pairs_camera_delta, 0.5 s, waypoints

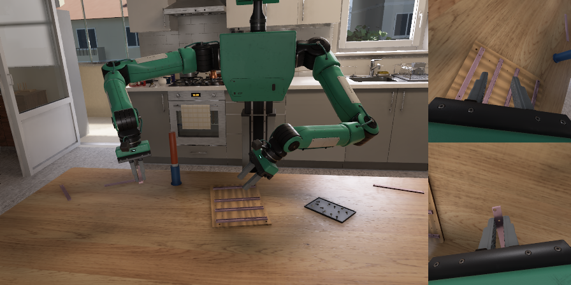R -259 121 1101, 16 94 30, -96 22 -18, 14. L 102 132 1069, -63 70 34, -26 -60 76, 42. Base. Camera 606, -4 -95 -32

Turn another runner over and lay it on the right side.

R: position x=+119 y=-36 z=-2 rotation rx=-11.5 ry=+0.3 rz=-38.3 grip=-2 | L: position x=+23 y=-55 z=+34 rotation rx=+16.6 ry=-18.7 rz=+34.5 | base forward=+0 left=+0 turn_left=+0.0
